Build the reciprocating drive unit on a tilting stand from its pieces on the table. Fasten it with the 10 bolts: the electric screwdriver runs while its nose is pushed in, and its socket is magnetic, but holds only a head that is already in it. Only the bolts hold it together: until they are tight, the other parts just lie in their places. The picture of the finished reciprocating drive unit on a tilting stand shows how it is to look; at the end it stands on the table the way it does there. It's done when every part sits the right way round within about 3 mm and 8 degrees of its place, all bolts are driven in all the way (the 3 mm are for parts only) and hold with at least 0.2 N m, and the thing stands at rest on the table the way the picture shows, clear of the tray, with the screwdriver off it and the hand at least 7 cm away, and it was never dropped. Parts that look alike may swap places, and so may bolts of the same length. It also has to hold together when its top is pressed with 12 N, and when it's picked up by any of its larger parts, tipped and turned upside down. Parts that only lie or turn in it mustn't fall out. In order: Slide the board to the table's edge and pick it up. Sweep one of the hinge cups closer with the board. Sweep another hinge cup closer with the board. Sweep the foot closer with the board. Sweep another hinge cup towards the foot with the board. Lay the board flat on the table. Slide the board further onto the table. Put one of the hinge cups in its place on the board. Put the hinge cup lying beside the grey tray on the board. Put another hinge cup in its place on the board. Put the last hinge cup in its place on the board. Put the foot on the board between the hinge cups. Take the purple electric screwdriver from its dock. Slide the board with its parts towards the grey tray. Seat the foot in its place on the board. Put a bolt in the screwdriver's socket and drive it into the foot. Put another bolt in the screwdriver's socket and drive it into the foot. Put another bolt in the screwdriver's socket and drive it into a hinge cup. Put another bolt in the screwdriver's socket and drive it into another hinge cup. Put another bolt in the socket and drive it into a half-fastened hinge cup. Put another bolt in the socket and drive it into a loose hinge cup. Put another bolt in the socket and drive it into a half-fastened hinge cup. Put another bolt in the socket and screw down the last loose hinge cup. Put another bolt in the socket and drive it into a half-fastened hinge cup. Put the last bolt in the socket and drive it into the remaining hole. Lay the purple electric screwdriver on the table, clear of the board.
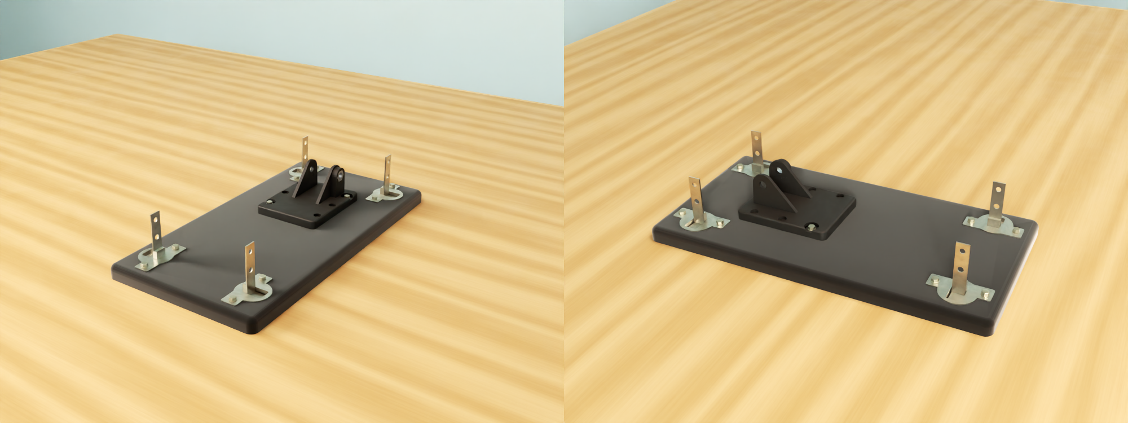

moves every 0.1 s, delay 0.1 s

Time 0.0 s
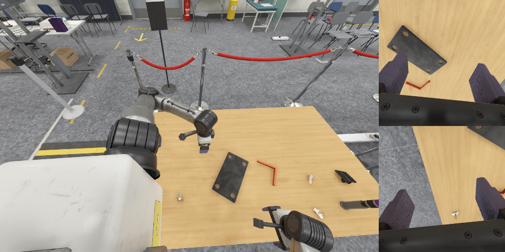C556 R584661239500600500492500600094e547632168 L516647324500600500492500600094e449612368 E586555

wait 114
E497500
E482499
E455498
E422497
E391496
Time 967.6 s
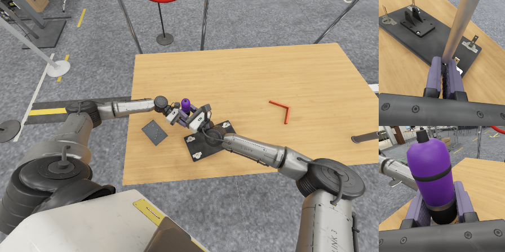C569 R493622319429502570570499571036e592594245 L497664316578533447444500417007e392619310 E534568

hold
hold
hold
hold
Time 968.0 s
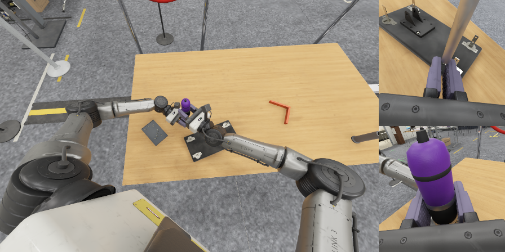C569 R493622319429502570570499571036e592594245 L497664316578533447444500417007e392619310 E534568

hold
L500500501500500500492
hold
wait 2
R500500501
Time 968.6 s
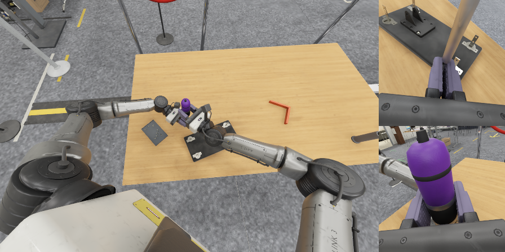C569 R493621319429502570570499571035e592594246 L497664316578533447444500417003e392619310 E534568

hold
hold
L501498500
hold
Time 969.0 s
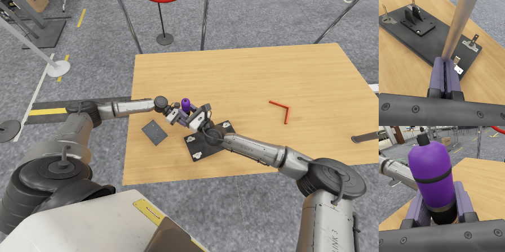C569 R493621320429502570570499571036e592594246 L497664316578534447444500417001e392620310 E534568

hold
R499501500
hold
R499500500
hold
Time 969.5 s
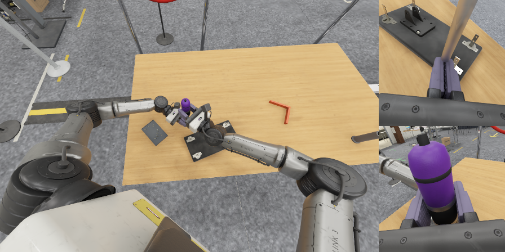C569 R493621319429502570570499571036e592593246 L497664316578534447444500417002e392619310 E534568

R500499500
R499498500
R499497500
R499496500
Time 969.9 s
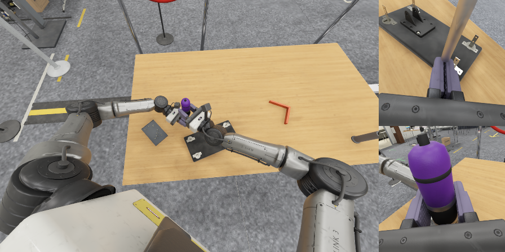C569 R493621319429503570570499571036e592593246 L497664316578533447444500417002e392619310 E534568

R500496500
R500495500
R500493500
R499491500
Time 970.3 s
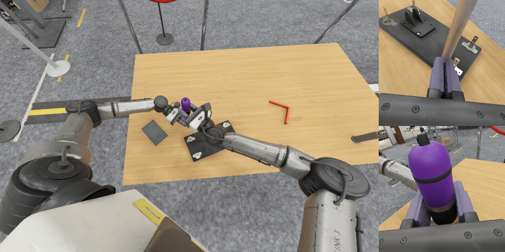C569 R493619319429502570570499571036e592592246 L497664316578533447444500417002e392619310 E534568

R500491501
R500491501
R500493500
hold
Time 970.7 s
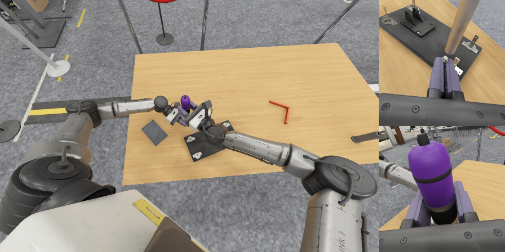C569 R493616319429502570570499571036e592589247 L497664316578533447444500417002e392619310 E534568

hold
hold
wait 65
R500500501
R501502501
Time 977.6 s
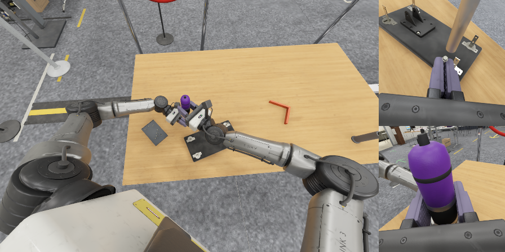C569 R493616319429502570570499571036e592589247 L497664316578533447444500417002e392619310 E534568

R501505500
R501506500
R501505501
R501504501
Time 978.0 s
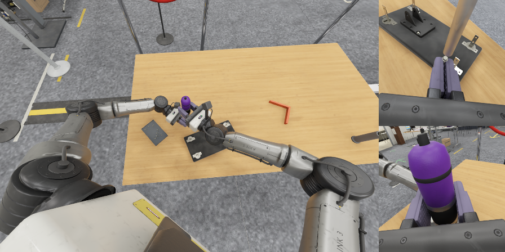C569 R493618320429502570570499571036e592592246 L497664316578533447444499417002e392619310 E534568

R500504501
R500504500
R500502500
R500501500
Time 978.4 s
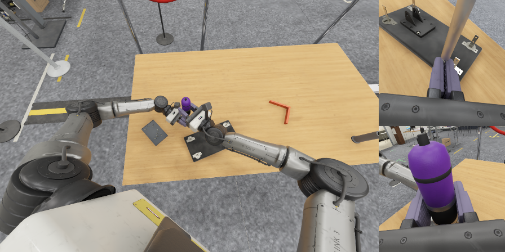C569 R493620320429502570570499571036e592593246 L497664316578533447444500417002e392619310 E534568

R500501501
R499502500
hold
R500502500
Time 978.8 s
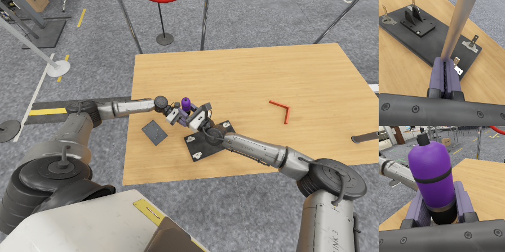C569 R493620320429502570570499571036e592594245 L497664316578533447444499417002e392619310 E534568

hold
R500499500 L500499500
L500499500
hold
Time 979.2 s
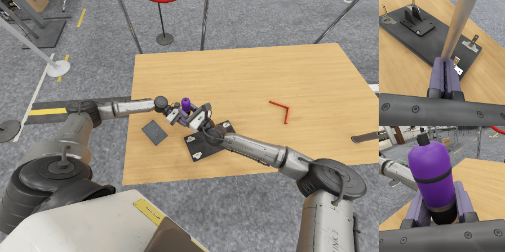C569 R493620320429502570570499571036e592594245 L497664316578533447444500417002e392619310 E534568

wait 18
R501499501
R501499500
hold
R500500499
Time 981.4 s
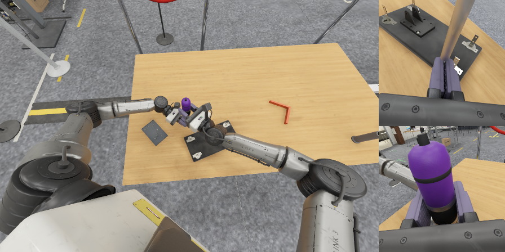C569 R493620319429502570570499571036e592594245 L497664316578533447444500417002e392620310 E534568

hold
hold
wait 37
R501499501500503500500
R502500502500511500500
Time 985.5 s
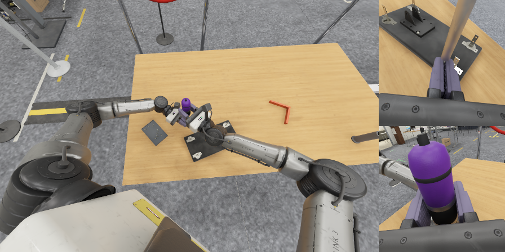C569 R493620319429502571571499571036e592593246 L497664316578533447444500417002e392620310 E534568

R503501503500517500500
R503502502500519500500
R502501502500519499500
R503501502500520499500
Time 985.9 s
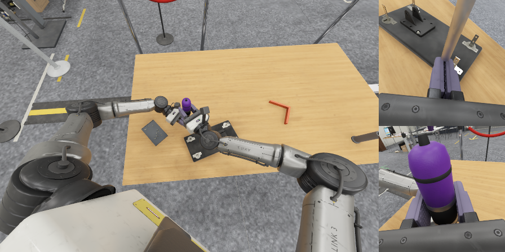C569 R494621320448502586586500552036e588590250 L497665316578533447444499417001e392620310 E534568

R503501501501520499500
R504501501501519500500
R504501502500519500500
R505500502500519500500
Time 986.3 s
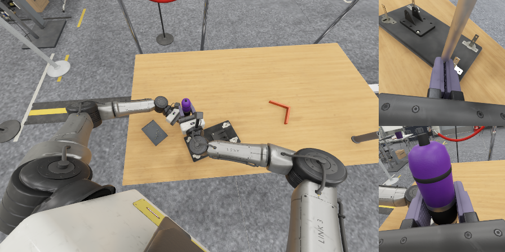C569 R496621321472502596596499528036e583594253 L497665316578534447444499417001e392620310 E534568

R505500502500519500500
R503500501500519499500
R503500499501519499500
R503500500501520499500
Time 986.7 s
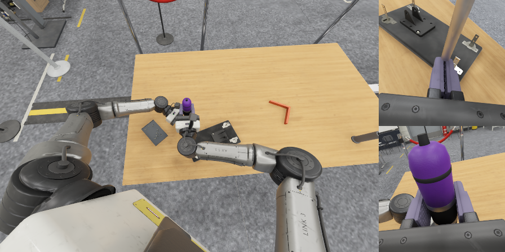C569 R497621321500503600600500500036e575601255 L497665316578534447444499417001e392620310 E534568

R505500500500520500500
R505500500500519500500
R502500500500512499500
R500500501500500499500
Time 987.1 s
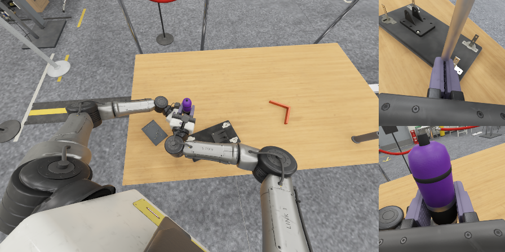C569 R499621321531502595595500469036e563608257 L497665316578534447444499417002e392620310 E534568

R499500501500492499500
R499500501500490499500
R498499501500492499500
hold
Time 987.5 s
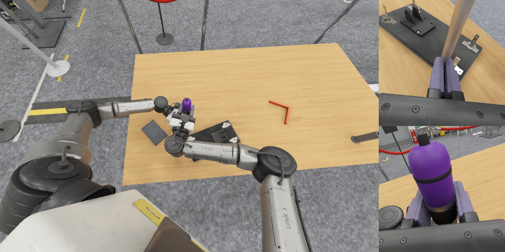C569 R499621321523503597597499477036e567606257 L497665316578533447444499417001e392620310 E534568

R500500500
hold
hold
hold
hold
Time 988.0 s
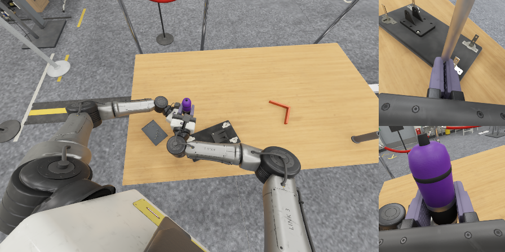C569 R499621321521502598598500479036e568606256 L497664316578533447444499417002e392620310 E534568

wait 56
L500499501500500500514
L500499501500500500509
hold
hold
hold
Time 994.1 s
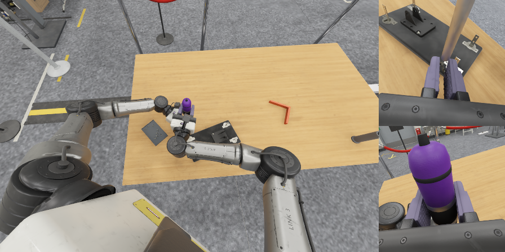C569 R499621321521502598598499479036e568606256 L497664316578534447444500417011e392619310 E534568

hold
hold
hold
hold
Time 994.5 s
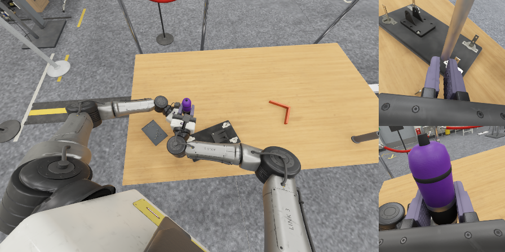C569 R499621321521502598598499479036e568606256 L497664316578533447444499417011e392619310 E534568

hold
hold
hold
L500500500
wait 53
R500498500 L499500501
R500496500 L497500502
R501492501501499500500 L493502504
R503489501503498501500 L489503507
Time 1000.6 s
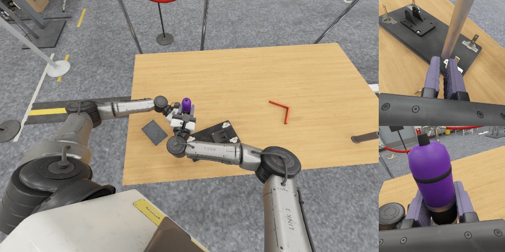C569 R499620321521502598598499479036e568605257 L496664316578533447444500417011e391619310 E534568

R507486502506495502500 L486503510
R511484506508493503500 L485502511
R517482506511490504500 L488501508
R520480506512487505500 L493500506500500500540
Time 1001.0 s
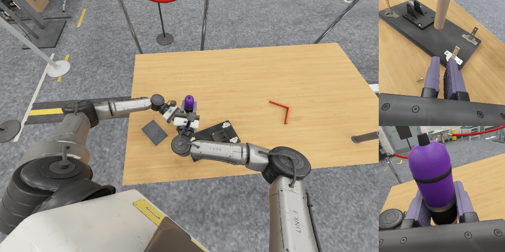C569 R501615322514495599599503486036e573602255 L491665320578534447444499417011e389618309 E534568

R522479502512485504500 L497500503500500500540
R523479500511484503500 L500500501500500500540
R522481497509482502500e535479480 L501501501502502502540
R522483494507482501500 L502503503506504506536
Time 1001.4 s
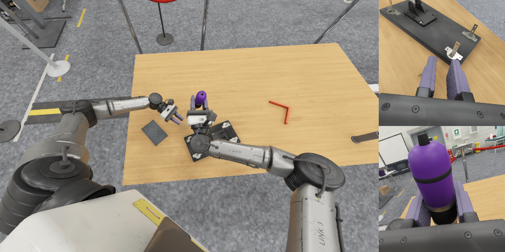C569 R510606323494478597599510509035e587596249 L489665322578534447444500417024e388618309 E534568

R522485490505482499500 L505505507511506510500
R522488487503481497500e533477473 L507507509515509515500
R524491484500481495500 L508508512518511518500
R526494481498482494500e530474468 L508508515520513520500
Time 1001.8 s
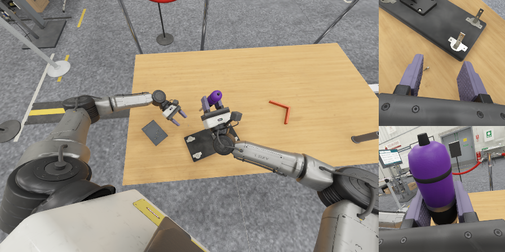C569 R521600318463471589592506540035e605584234 L491668324564556447435503424060e395613317 E534568

R527497479495484492500 L508508514519513520500
R528501478492486490500 L507507513517512518500
R529504479490489490500e521474465 L505504510512509514500
R528506481490492491500 L503502506508506509500e516493508
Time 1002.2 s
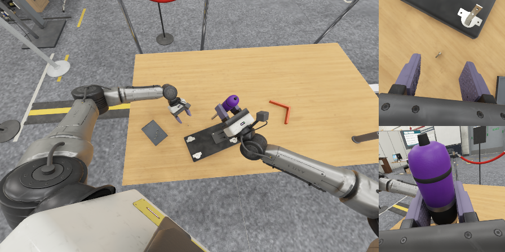C569 R531599310443483581582501558036e614575223 L494671329539581456422503437060e404610323 E534568

R521505485492495492500 L501501503504503505500
R514504490495498495500
R508504495497499497500
R503500499
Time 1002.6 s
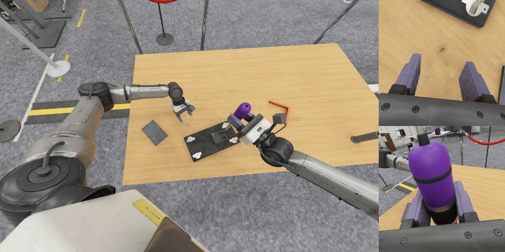C569 R540602303436499577577499564036e619568212 L495672331529587460419500442060e408609325 E534568

hold
hold
hold
hold
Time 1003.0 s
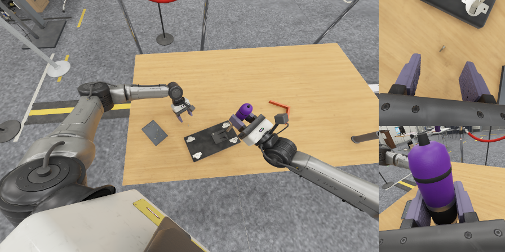C569 R541602302435501576576499565036e620567211 L495672331529587460419500442060e408609325 E534568

hold
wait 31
R499501501 L500501500502502500460
R496504502500499500500 L501502500506505501460
R492510504500497501500 L502503500512510503460
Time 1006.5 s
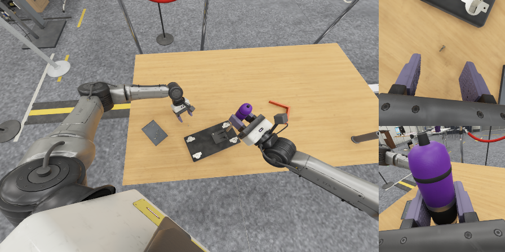C569 R540603303435501576576499565036e619568212 L495673331527589462417502444060e408609325 E534568

R487517506500496500500 L504504499518516505500
R484522507500496500500 L505506498523521508460
R484522507500496500500 L505508498526524510466
R486519505500496500500 L505510498523523509500
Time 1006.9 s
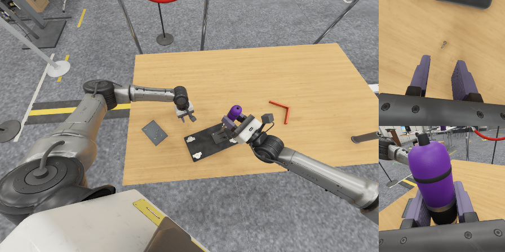C569 R535611305431500572572499569036e617572217 L497675330512598483406506468031e413608327 E534568

R490513503500497500500 L504513498518518508500
R495507502 L502516499512512506500
R498502501 L501517500506506503500
L500515501
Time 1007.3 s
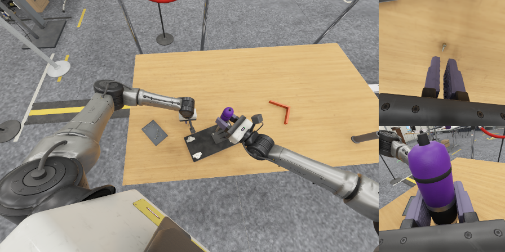C569 R531616307428500570570499572036e614576223 L498681329501600505400501492010e420609328 E534568

L500511501
L501506501
hold
hold
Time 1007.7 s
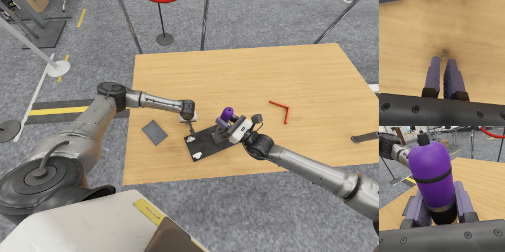C569 R531616307429500570570499571036e614576223 L498685330500600506400501493010e422611327 E534568

hold
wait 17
L500502500500501500500
L501504500
L501505500
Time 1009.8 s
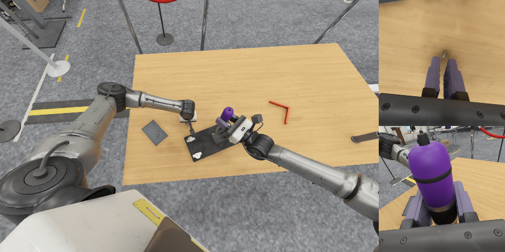C569 R531616307429500570570499571036e614576223 L498686330500600506400501494010e422612326 E534568

L501505500
L500504500
L500503500e502498502
Re499497502 L499503501
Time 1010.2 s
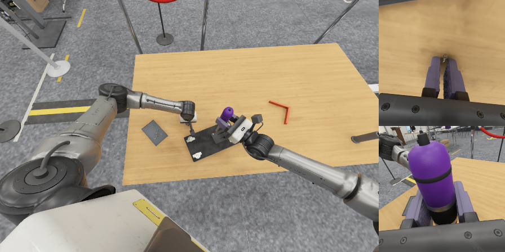C569 R531616307429500570570499571036e614576223 L498688329500600506400501494010e422613326 E534568

L500500500
hold
hold
hold
L500500501
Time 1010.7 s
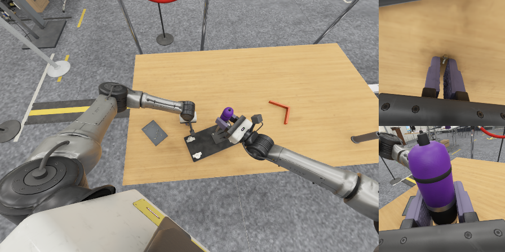C569 R531616307429500570570499571036e614575223 L498688329500600506400501493010e423612327 E534568

hold
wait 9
L500500500500502500500
L501499501500508501500
L502498502500513501500
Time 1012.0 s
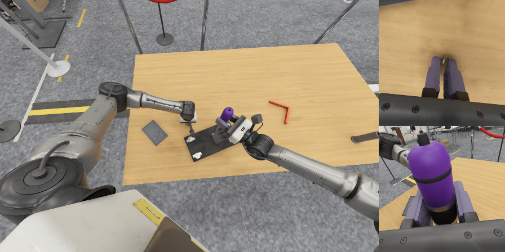C569 R531616307429500570570499571036e614575223 L498688330500600506400500499010e423611327 E534568

L502498502500509500500
hold
hold
hold
hold
